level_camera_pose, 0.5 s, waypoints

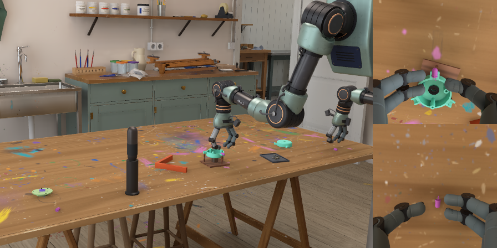R 681 516 2089, -11 98 17, 76 -3 65, 25, tips 0 -22 130, 12 21 130, -12 21 130. L 156 483 1806, 3 100 2, -77 4 -63, 26, tips 0 22 130, 12 -21 131, -12 -21 130. Base. Camera 553, 1 21 98, 100 -3 0
R670629772489598517576497565025t500500500i500500500m500500500 L539621701503600502423504437026t500500500i500500500m500500500 B500500500

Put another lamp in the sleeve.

R672630771489598518584500555026t500500501i500501500m500501500 Lt500501501
